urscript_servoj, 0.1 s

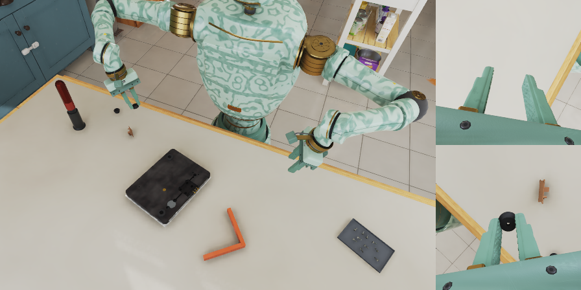R joints 121 92 -113 131 -106 90 -44, 360 -333 883, -1 30 -95, 81 -56 -18, 19. L joints 88 75 -69 123 -109 103 -60, 417 281 931, -1 -31 -95, -97 -23 9, 38. Torso joints 230. Base. Camera 1014 246 1671, -59 -21 -78, -39 92 4
servoj([2.1160, 1.6023, -1.9801, 2.2816, -1.8555, 1.5782, -0.7667]) # right
rq_move(211) # right
servoj([1.5308, 1.3084, -1.1956, 2.1542, -1.9032, 1.7935, -1.0460]) # left
rq_move(168) # left
set_torso([0.230])
set_base([0.000, 0.000, 0.0000])

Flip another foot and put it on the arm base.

servoj([2.0582, 1.5232, -1.9913, 2.2373, -1.5728, 1.3006, -0.8373]) # right
rq_move(218) # right
servoj([1.3965, 1.2892, -1.1277, 2.1189, -1.6920, 1.5404, -0.7690]) # left
set_base([0.000, 0.000, -0.0002])
